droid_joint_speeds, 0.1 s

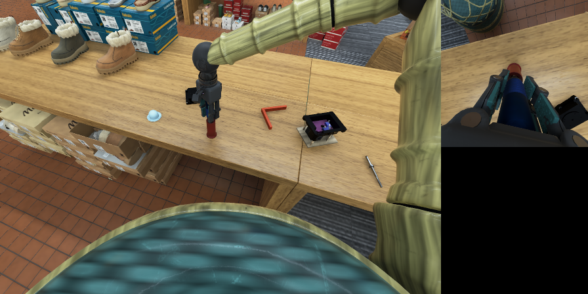R joints 117 16 58 105 -69 -62 -57, 668 75 131, 1 0 -100, 72 69 0, 32. Torso joints 574. Base. Camera 125 4 652, 59 3 -81, 6 -100 0

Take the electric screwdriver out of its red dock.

[0.11, 0.07, 0.24, -0.05, 0.16, -0.29, -0.07, 1.00, 0.008, 0.000, 0.000, 0.00]
